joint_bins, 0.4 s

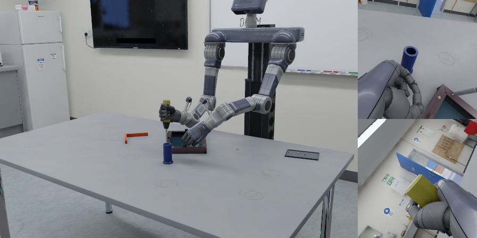R joints 1 16 -17 64 44 40 53, 652 -147 218, 83 45 33, 42 -89 15, 0, tips 36 64 102, 20 35 71, 5 34 71, -9 29 68, -20 28 66. L joints -12 42 6 47 39 -55 11, 647 -36 79, -14 -75 -65, -99 4 15, 0, tips 17 -41 107, 19 -51 108, 6 -44 69, -10 -42 61, -21 -40 55. Torso joints 586. Base. Camera 1998 937 602, -78 -58 -24, -59 81 -2

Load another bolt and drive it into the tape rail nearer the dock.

126 127 128 129 130 129 126 0 128 128 128 128 128 128 128 128 128 128 128 128 128 128 128 128 128 128 128 128 128 128 0 128 128 128 128 128 128 128 128 128 128 128 128 128 128 128 128 128 128 128
